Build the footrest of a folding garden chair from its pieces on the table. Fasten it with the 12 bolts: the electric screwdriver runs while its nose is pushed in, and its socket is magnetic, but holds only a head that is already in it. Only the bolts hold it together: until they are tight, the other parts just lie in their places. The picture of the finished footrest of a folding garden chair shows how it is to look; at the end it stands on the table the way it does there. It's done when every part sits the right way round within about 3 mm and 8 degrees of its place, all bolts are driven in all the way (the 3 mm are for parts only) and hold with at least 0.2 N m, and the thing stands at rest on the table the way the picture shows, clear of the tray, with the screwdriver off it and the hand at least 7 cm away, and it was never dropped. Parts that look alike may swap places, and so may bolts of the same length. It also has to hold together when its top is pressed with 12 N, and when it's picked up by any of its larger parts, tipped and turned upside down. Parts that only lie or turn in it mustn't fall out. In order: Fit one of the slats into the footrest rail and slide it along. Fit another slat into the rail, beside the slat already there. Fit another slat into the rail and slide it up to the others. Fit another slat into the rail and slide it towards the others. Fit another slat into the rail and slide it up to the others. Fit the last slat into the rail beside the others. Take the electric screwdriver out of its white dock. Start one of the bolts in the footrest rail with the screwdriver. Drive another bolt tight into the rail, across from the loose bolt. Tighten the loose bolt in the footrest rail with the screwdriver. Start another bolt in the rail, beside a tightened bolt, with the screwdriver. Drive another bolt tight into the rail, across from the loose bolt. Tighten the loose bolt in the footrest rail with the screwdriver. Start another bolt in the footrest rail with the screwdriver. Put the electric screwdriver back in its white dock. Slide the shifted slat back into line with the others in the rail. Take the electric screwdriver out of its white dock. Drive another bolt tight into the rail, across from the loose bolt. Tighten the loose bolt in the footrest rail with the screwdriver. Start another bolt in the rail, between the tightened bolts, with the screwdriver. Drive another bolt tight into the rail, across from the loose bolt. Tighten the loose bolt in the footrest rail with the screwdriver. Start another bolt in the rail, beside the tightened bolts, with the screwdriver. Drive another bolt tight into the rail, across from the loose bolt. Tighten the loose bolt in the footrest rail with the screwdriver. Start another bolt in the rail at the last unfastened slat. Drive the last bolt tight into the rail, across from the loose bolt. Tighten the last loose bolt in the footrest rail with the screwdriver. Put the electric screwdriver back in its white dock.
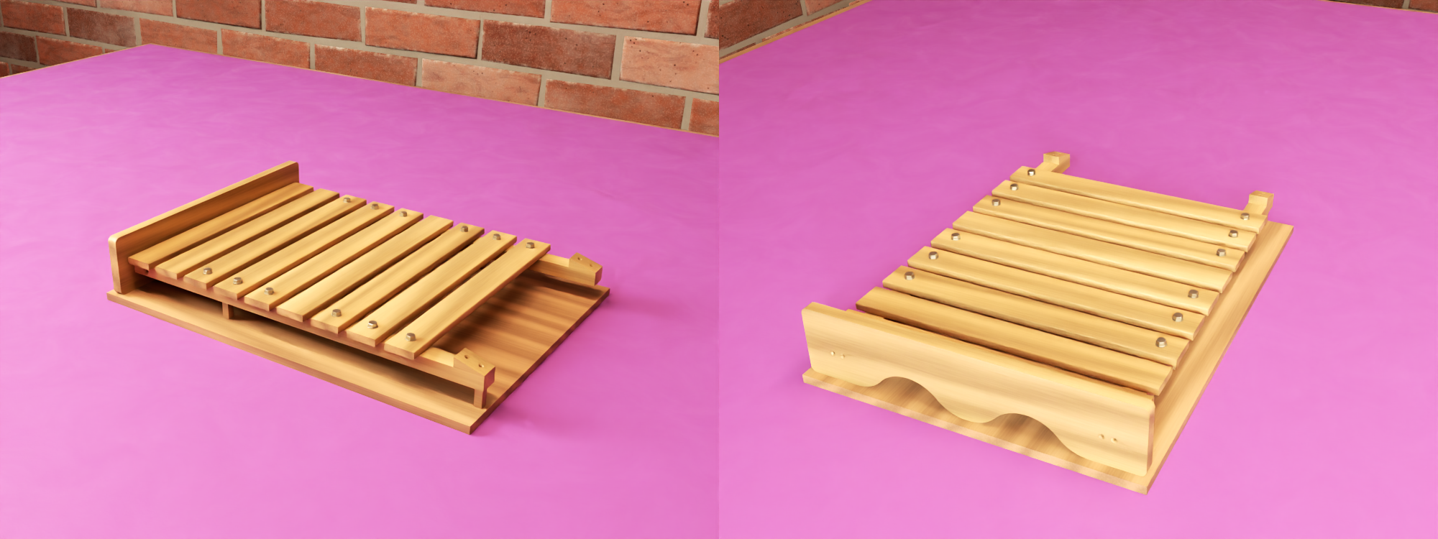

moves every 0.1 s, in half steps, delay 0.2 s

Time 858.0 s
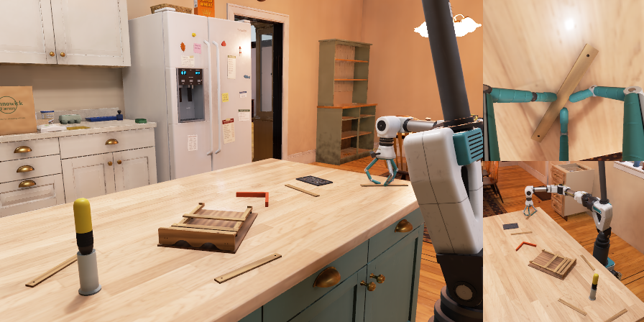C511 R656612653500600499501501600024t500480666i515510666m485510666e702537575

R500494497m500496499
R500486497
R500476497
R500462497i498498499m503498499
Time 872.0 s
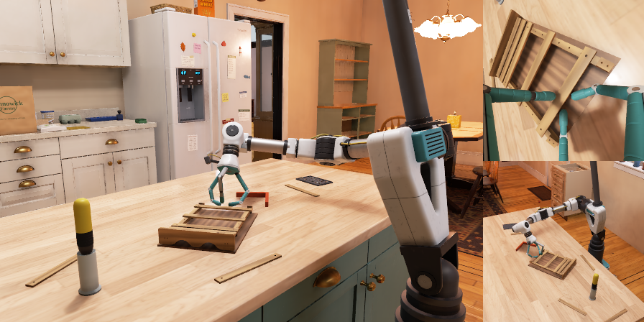C511 R481602556486580441520560577032t500477668i520511667m481511668e579557586

R498514489
R497510481t500501500m501500500
R497502479i499500500
R497496479
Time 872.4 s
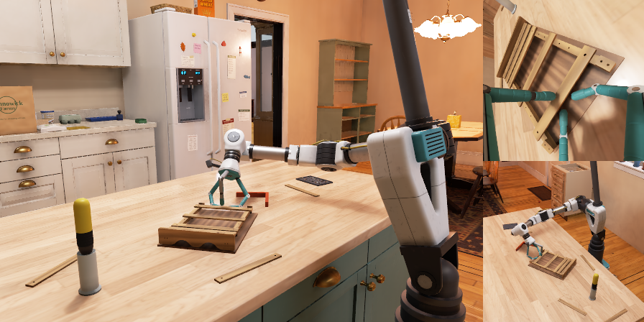C511 R481604555485576437519565574032t500477668i520511667m481511668e579559585

R497490484t500501500i499499500m501499500
R498486489t500504498i496498498m504497498
R499482496t500506497i494496497m507496497
R502480499t500507497i493496497m507496497
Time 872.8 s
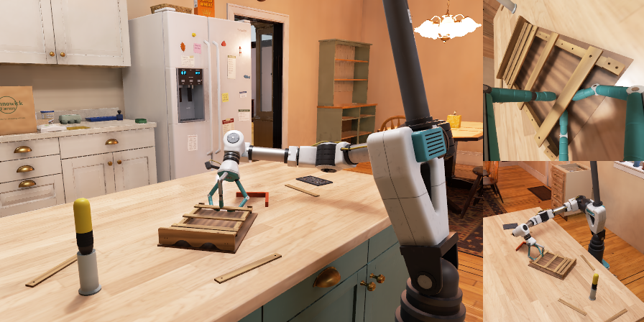C511 R480604552485576437519565574030t500479667i518511667m482511667e579560585

R501486502
R501494504t500504499i495497499m504497499
R501500504t500504499i496497499m504497499
R501500502i496498499m504497499
